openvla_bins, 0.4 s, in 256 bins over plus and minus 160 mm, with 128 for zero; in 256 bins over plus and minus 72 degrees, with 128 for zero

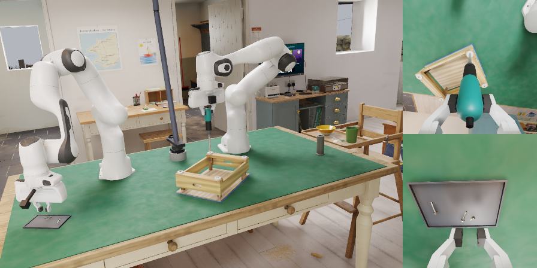R -621 294 1323, 6 96 27, -98 2 18, 21. L 32 -111 1648, 6 96 27, 81 -21 54, 35. Camera 650, -6 -96 -27

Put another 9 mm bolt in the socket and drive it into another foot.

125 129 129 124 72 112 53 128 128 128 128 128 128 79
